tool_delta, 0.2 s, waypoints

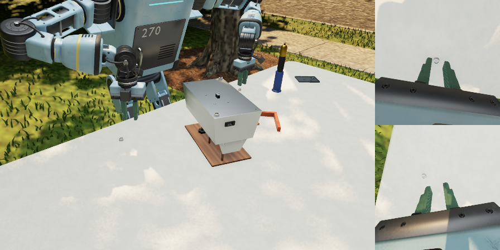R -192 511 932, 0 100 0, 100 0 -9, 26. L 281 574 1408, 0 100 0, -75 0 -66, 25. Base. Camera 620, 1 51 86, 100 -1 0

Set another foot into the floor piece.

R513467531500500500500 L500500500501500500500
